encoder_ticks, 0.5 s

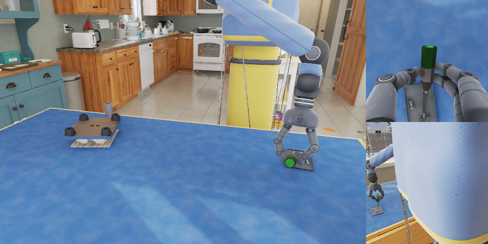R joints 83 -5 -120 70 -61 -14 -89, 832 184 69, 28 -6 -96, -23 -97 0, 26, tips 0 -23 175, 15 25 177, -15 24 177. Torso joints 867. Base. Camera 1692 44 522, -89 -27 -38, -29 96 0
2994,1987,687,2839,1358,1892,1038,26,0,-23,175,15,25,177,-15,24,177,867,0,0,2048

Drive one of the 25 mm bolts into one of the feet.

3027,2041,688,3012,1320,1804,1142,11,0,2,164,15,2,168,-15,4,169,867,0,0,2048
